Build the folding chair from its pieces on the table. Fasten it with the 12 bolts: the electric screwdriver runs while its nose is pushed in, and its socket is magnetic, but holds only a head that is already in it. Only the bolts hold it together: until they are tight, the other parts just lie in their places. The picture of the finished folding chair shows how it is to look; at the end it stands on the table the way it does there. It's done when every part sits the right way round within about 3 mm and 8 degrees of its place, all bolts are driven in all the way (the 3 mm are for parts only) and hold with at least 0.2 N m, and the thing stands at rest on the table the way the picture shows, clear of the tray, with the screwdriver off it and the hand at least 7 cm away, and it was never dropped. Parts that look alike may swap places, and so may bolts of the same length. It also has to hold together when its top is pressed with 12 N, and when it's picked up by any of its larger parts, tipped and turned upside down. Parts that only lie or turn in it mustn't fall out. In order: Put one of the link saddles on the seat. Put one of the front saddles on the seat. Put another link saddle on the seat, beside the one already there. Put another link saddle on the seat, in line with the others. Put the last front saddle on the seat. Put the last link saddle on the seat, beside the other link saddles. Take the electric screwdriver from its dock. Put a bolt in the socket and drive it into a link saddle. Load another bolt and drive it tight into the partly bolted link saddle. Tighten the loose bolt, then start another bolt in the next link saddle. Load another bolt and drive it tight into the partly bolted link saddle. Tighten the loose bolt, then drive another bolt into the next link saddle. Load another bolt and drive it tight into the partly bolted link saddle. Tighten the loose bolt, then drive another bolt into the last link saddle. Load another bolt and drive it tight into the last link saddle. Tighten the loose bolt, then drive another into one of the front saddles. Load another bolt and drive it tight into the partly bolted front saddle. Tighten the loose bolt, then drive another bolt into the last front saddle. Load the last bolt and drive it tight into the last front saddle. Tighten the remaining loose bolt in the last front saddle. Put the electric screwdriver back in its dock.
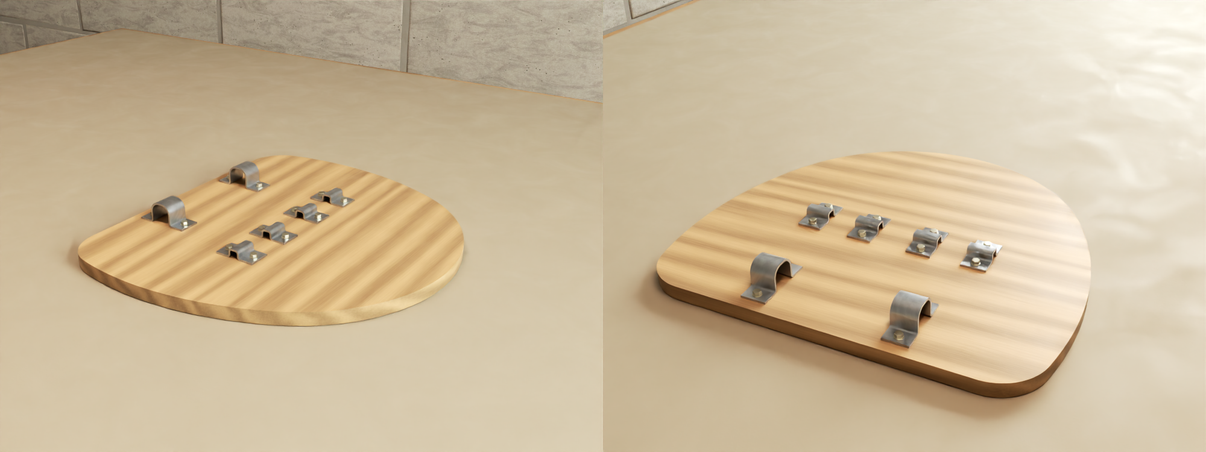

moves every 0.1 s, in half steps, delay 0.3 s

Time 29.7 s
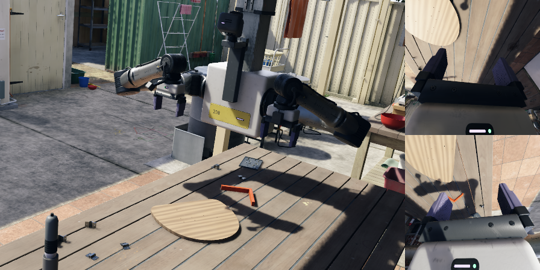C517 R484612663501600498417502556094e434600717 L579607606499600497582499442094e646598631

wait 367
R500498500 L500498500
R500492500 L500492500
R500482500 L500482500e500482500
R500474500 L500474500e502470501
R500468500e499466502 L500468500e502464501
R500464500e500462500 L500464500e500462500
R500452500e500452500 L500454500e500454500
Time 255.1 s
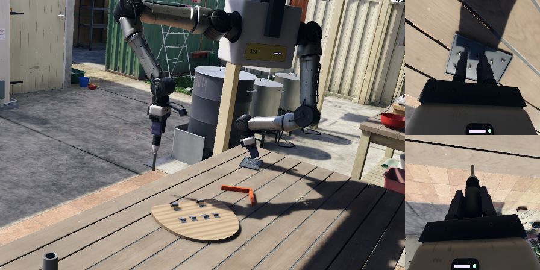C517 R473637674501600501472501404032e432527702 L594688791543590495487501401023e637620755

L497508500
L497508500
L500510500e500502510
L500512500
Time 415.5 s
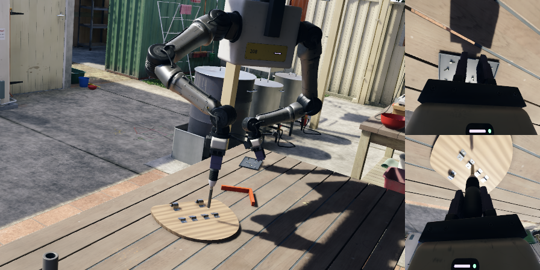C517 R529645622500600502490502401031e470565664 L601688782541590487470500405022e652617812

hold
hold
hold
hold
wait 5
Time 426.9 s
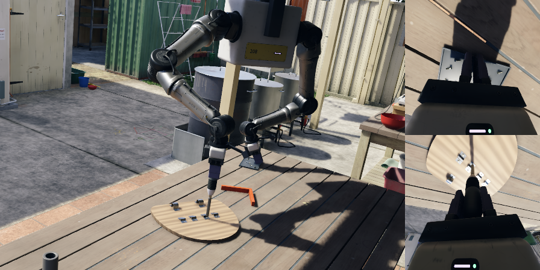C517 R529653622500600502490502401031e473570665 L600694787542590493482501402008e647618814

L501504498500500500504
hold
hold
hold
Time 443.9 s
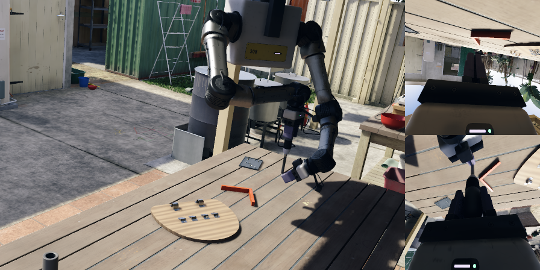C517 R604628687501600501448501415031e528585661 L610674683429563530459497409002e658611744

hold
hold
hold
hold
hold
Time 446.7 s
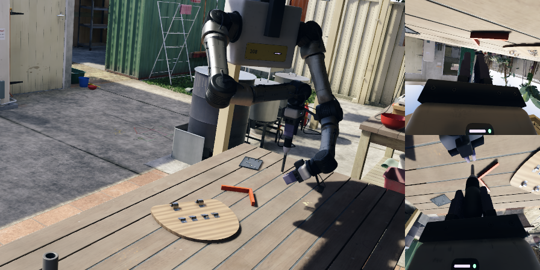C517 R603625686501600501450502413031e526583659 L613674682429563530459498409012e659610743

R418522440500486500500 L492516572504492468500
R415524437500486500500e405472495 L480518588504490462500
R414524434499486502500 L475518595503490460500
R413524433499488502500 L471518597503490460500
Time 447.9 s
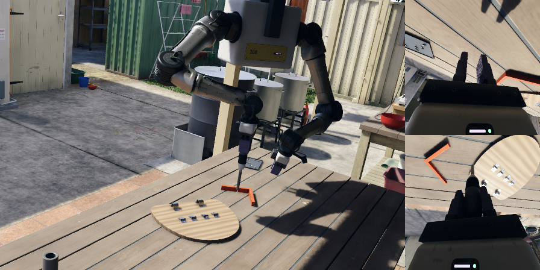C517 R552638647501600502477502403031e475568662 L607683730484596523487521403022e665617778

R423518443499488502500 L475506599489488461500
R441512455499492502500 L475508599489488461500
R462506468500494500500 L473512598488486463500
R479502484 L473514588488488466500
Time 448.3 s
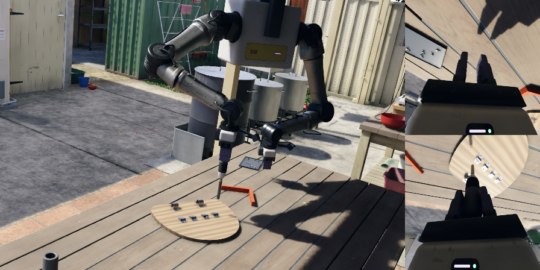C517 R533643633501600502486502401031e467564666 L601684751510598517503517401022e657620790

L479516577490492470500
L486516555491494478500
L492512534494496485500
L496506515
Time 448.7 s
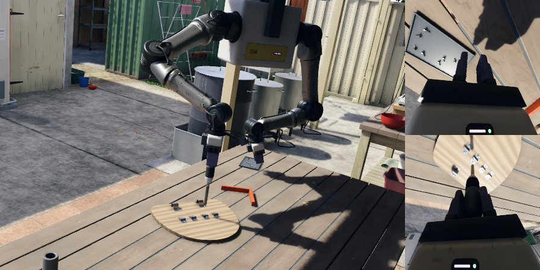C517 R526645628500600502490502401031e465563667 L595686771534593511515506401022e647622800

R501498498
hold
L500500500500498500500
hold
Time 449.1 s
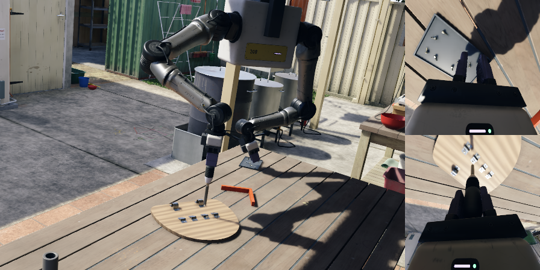C517 R526645628500600502490502401031e465563667 L593688778542590508518500402022e643622802

L500500500500500500500
hold
hold
hold
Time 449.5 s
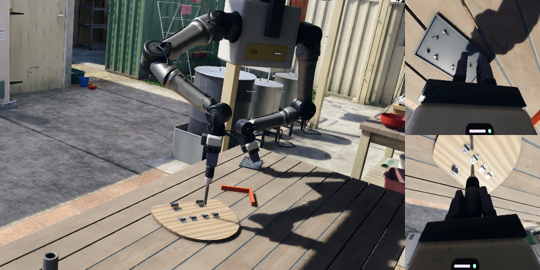C517 R526645628500600502490502401031e465563667 L593688778542590508518500402022e643622803

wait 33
L500500500500500500494
R500504500
R500510500 L500502500
R500518500 L500504500
R500524497 L500506500
R501524498 L501508498500500500494
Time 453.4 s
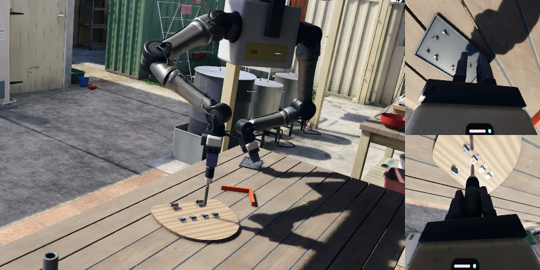C517 R526646628501600502490502401031e465564667 L593688778542590508518500402022e643622803

R501520498 L501510498
R500512500 L498510499
R500506500 L498510499
L500512500
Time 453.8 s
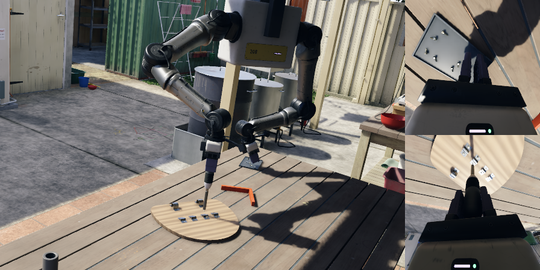C517 R526651627500600502490502401031e467566667 L594690778542590508518501402010e643622802

R500502500 L501510498
R500502500 L500508500500498500503
L498506499500498500503
R501500498 L500504500500500500503
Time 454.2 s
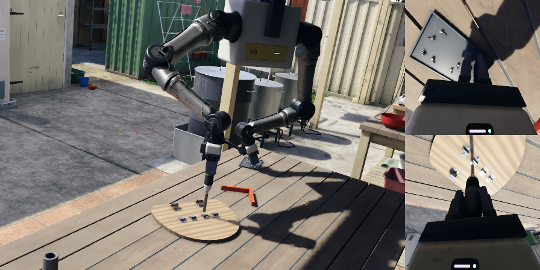C517 R526652628501600502490502401031e468567667 L594692778542590508518501402010e642623802

R501502498 L501502498500500500503
L503502500500500500503
R500502500 L500504500500500500496
hold
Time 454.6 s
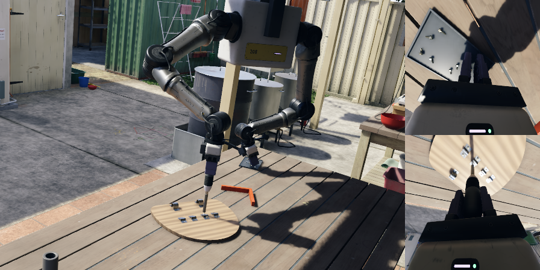C517 R526653627500600502490502401031e468567667 L594693778542590509519501402013e642623802

R498500499 L498502499
R498500499 L500502500500500500505
hold
L500502500
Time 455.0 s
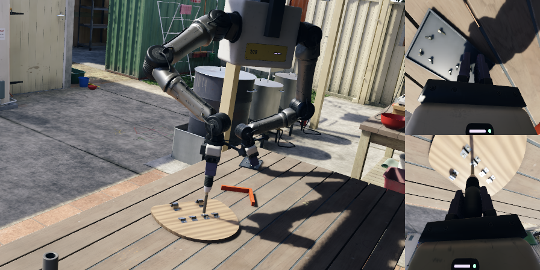C517 R526653627500600502490502401031e468567667 L594694778542590509519501402013e641623802

L500502500500500500497
hold
hold
L500502500500500500504
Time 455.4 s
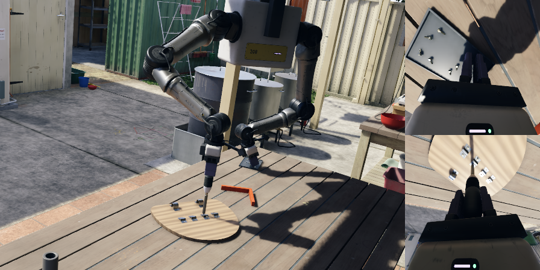C517 R526654627500600502490502401031e468567667 L594694778542590509519501402008e641623802

L500502500500500500504
L500502500500500500504
hold
hold
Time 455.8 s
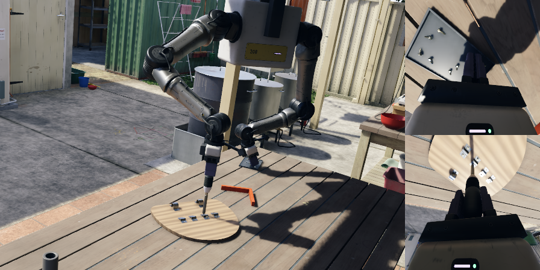C517 R526654627500600502490502401031e468567667 L594694778542590509519501402003e641623802

hold
hold
hold
hold
hold
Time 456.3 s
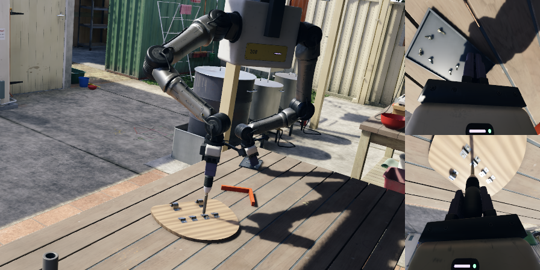C517 R526654627500600502490502401031e468567667 L594694778542590509519501402002e641623802

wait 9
R500500500
R500504500
R500506500
R497508500
R499508502e502498497
R499510502
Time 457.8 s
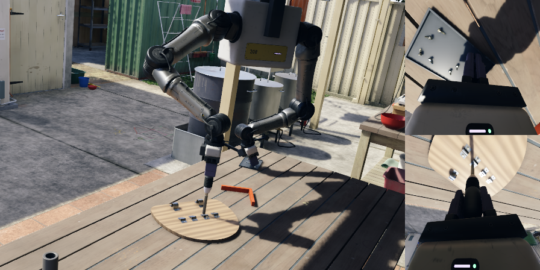C517 R526655627500600502490502401031e469568667 L594694778542590509519501402002e641623802

R500508500
R499508502
R499508502
hold
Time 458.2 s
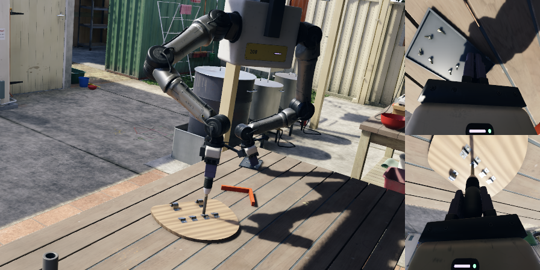C517 R526655627500600502490502401031e469568666 L594694778542590509519501402002e641623802

hold
hold
hold
hold
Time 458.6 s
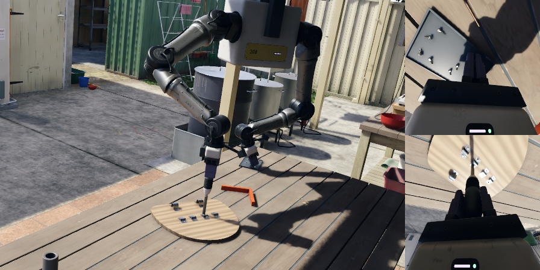C517 R526655627500600502490502401031e469568666 L594694778542590509519501402002e641623802

R499508502
hold
R499508502
hold
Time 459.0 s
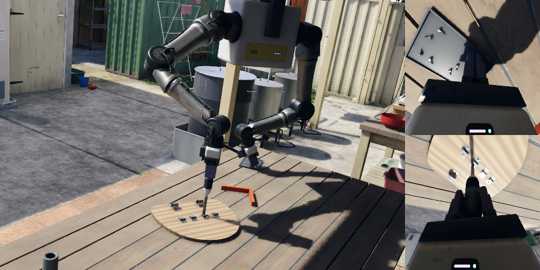C517 R526656627500600502490502401031e469568666 L594694778542590509519501402002e641623802

R499508502
hold
hold
hold
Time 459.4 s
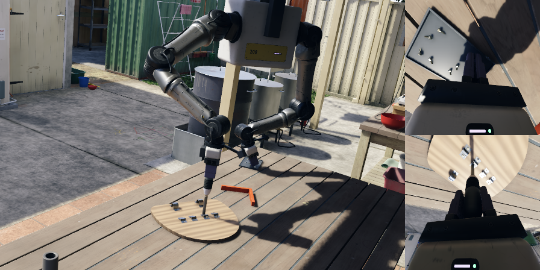C517 R526656627500600502490502401031e469568666 L594694778542590509519501402002e641623802

R497508500
hold
hold
R499506502
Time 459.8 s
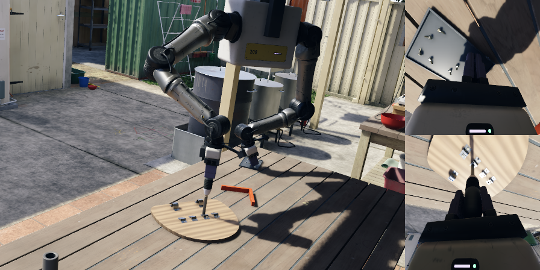C517 R526656627500600502490502401031e469568666 L594694778542590509519501402002e641623802

hold
R500508500
hold
hold
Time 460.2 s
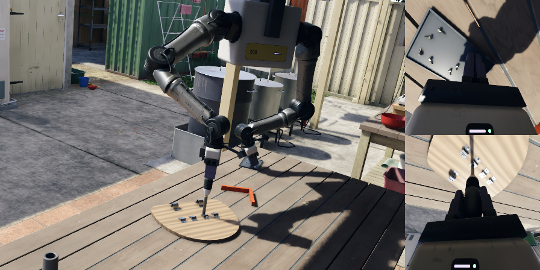C517 R526656627500600502490502401031e469568666 L594694778542590509519501402002e641623802

R499506502
hold
hold
R497508500
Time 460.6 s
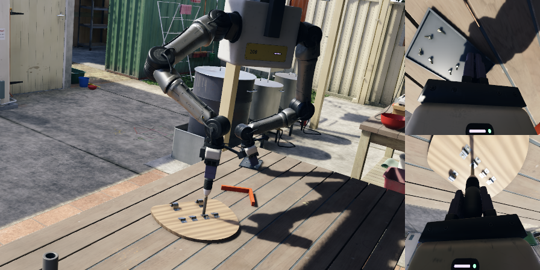C517 R526656627500600502490502401031e470568666 L594694778542590509519501402002e641623802

hold
R497506500
R499506502
R499502502
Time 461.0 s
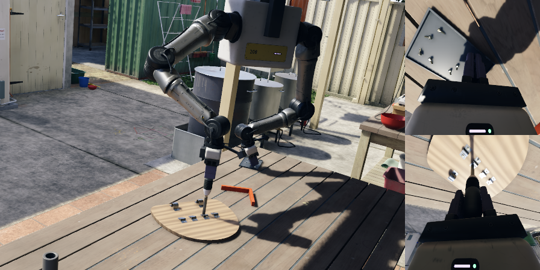C517 R526656627501600502490502400031e469568666 L594694778542590509519501402002e641623802

R499478502 L500500500
R498450499 L500496500
R503454490 L500486500
R510476480 L500478500
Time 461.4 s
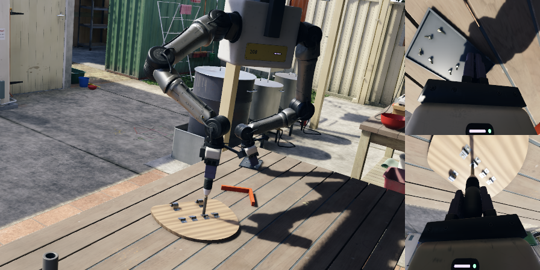C517 R526655627500600502490502401031e469567666 L594694778542590509519501402002e641623802

R515504477 L503474500
R517516475 L500474500
R511518483 L500478500
R503516492 L501486498
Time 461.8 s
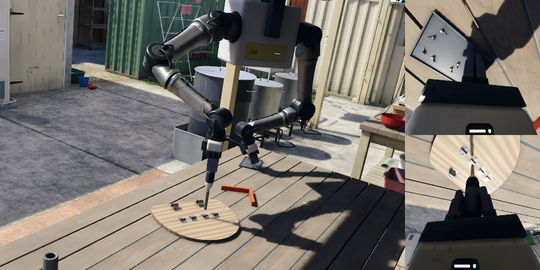C517 R528649624500600502490502401031e469566665 L594690778542590508519500402002e643622803

R500510500 L500492500
L500498500
hold
hold
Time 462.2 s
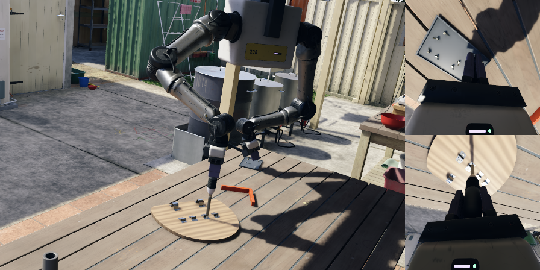C517 R529653622501600502490502401031e472568664 L594686778542590509519501402002e644622803

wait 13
R498500499
R498502499
R501504498
R501506498
R501506498
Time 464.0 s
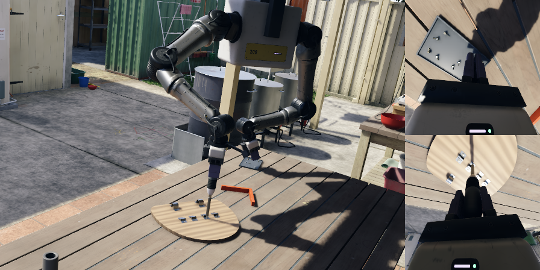C517 R529653622500600502490502401031e472568664 L594686778542590509519501402002e644622803

R500506500
R502508501
R502512501
R502512501
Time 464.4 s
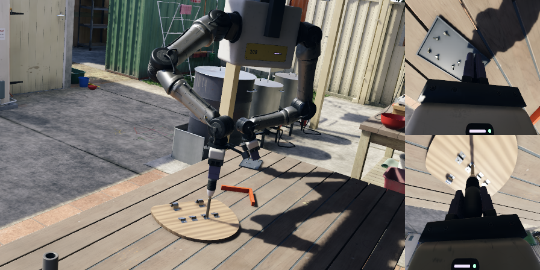C517 R529654622500600502490502401031e473569664 L594686778542590508519500402002e644622803

R500512503
R499512502
hold
R500508500
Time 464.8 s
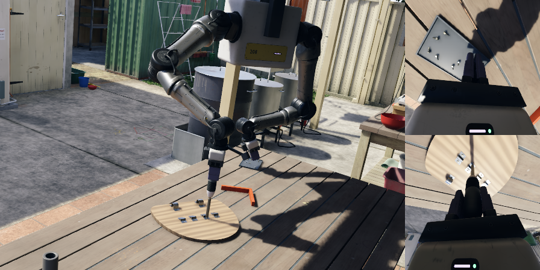C517 R529655622500600503490503401031e474569664 L594686778542590508519500402002e644622803

hold
hold
R499508502
hold
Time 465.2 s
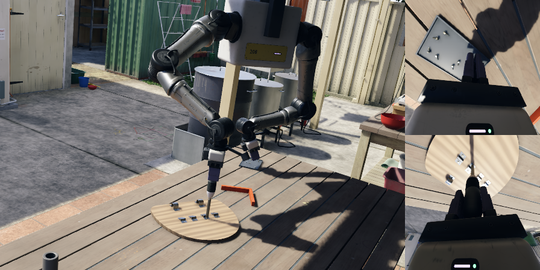C517 R529656622500600503490503401031e474570664 L594686778542590508519500402002e644622803

hold
R499508502
hold
hold
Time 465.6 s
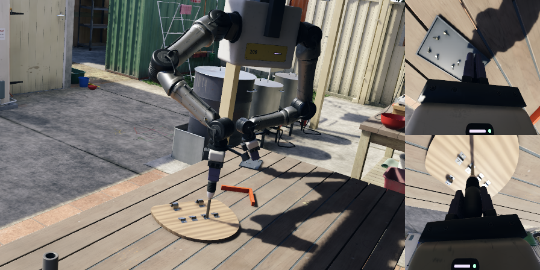C517 R529656622500600502490503401031e474570664 L594686778542590508519500402002e644622803

R500508500
hold
hold
R499508502
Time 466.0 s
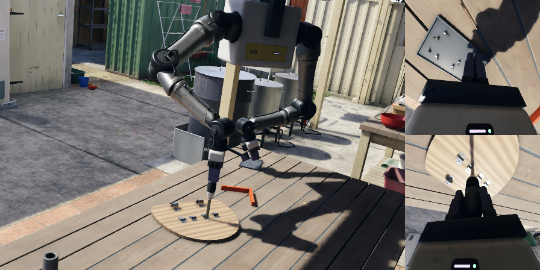C517 R529656622501600502490502401031e474570664 L594686778542590508519500402002e644622803

hold
R500508500
hold
R499508502
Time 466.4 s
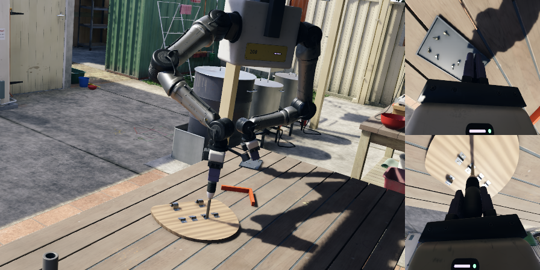C517 R529656622500600503490503401031e474570664 L594686778542590508519500402002e644622803

R499508502
hold
hold
hold
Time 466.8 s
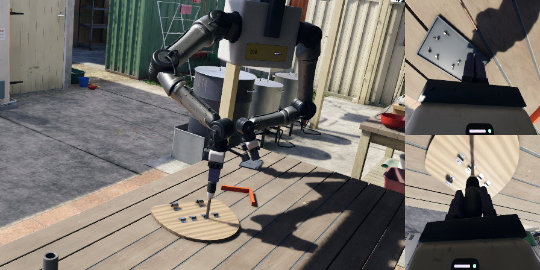C517 R529656622500600503490503401031e474570664 L594686778542590508519500402002e644622803

hold
hold
R499508502
hold
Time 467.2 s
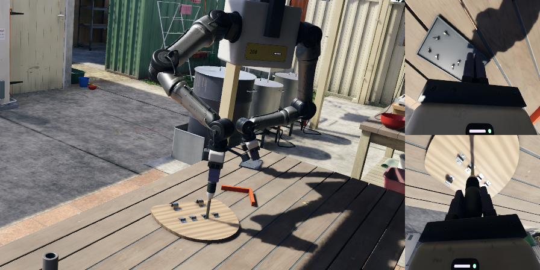C517 R529656622500600502491503400031e474570664 L594686778542590508519500402002e644622803

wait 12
R499504502
R500474503
R502440501
R500434500e481464495
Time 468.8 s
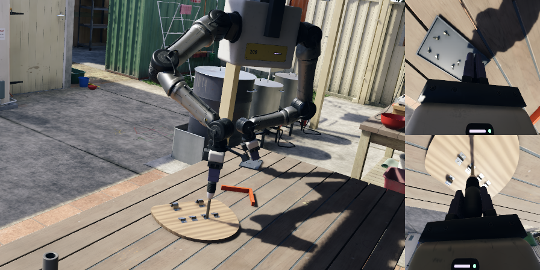C517 R529656622501600502490502401031e474570664 L594686778542590508519500402002e644622803

R500452497
R500478500
R500492500
hold
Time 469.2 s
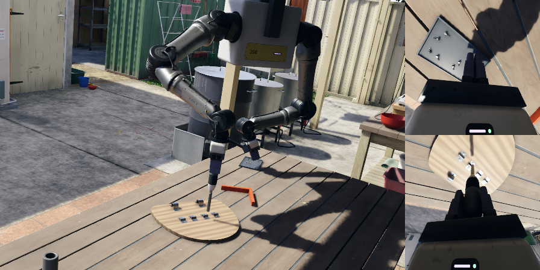C517 R529646622500600502490502401031e470564664 L594686778542590508519500402002e644622803

hold
hold
hold
hold
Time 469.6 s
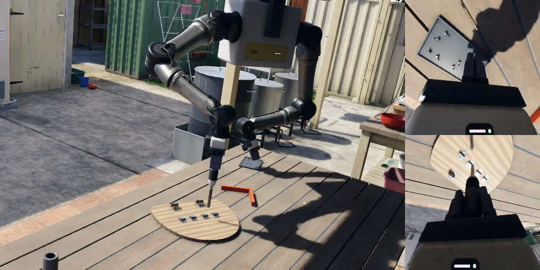C517 R529644622500600502490502401031e470564664 L594686778542590509519501402002e644622803

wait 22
R504498505 L500498493500502503500
R515494514500504500500 L503496480504504508500
R529490527500508500500 L508492456508506516500
R549484545500512500500 L512486429511508526500
R563480559500516500500 L515486408512510534500
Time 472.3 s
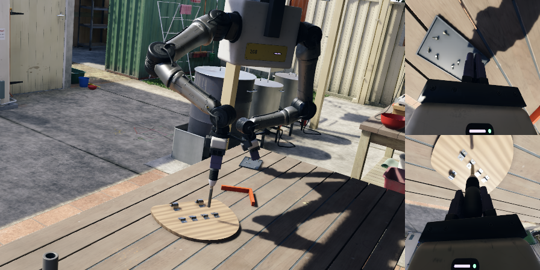C517 R530644624500600502489502401031e470564664 L594686776540591509517502402002e645622802

R576476566500518500500 L518488398514514541500
R581476569500520500500 L519490393513516543500
R582476570500520500500 L519488393512516544500
R578476572500520500500e548518484 L517488395510514543500
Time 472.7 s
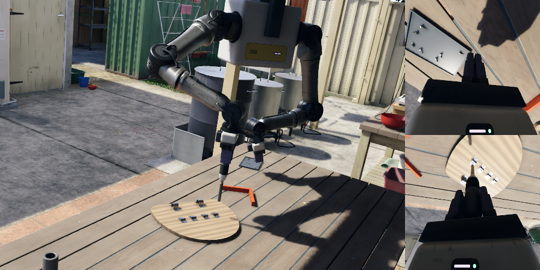C517 R543640635500600501478501402031e473566663 L597684758519597516507514401002e653621793

R577476574501520498500 L519486396507514543500
R577476571501520498500 L517482395506514545500
R577474574500520500500 L520482395505514546500
R578474575500518500500 L519482393503514545500
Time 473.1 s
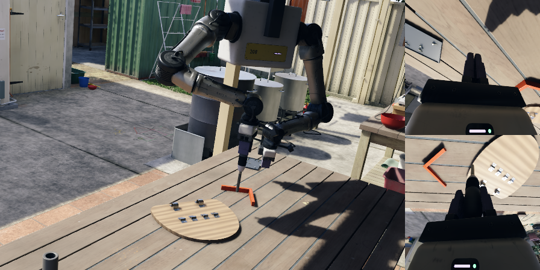C517 R560636651501600501463501407031e483571659 L601682735490597523490522403002e661619780

R576476576500518500500 L520480395500514546500
R573478576500520500500 L517478395498514546500
R573480576501520498500e583526500 L519478393496512545500
R574478574501520498500 L519478396497510543500
